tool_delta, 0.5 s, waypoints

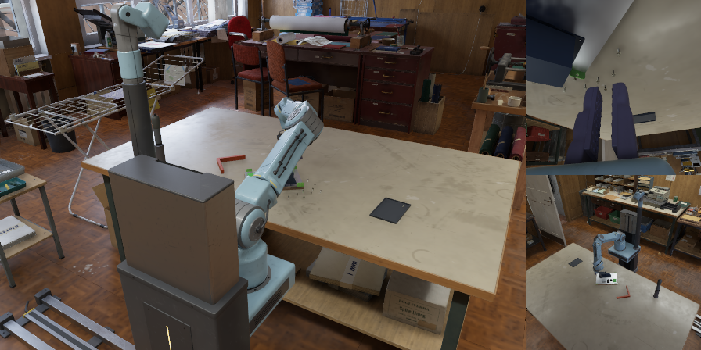R 131 681 1543, 24 94 -22, 66 1 75, 11. Base. Camera 1543, -1 44 90, 100 2 0

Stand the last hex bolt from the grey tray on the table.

R387513532513511544503
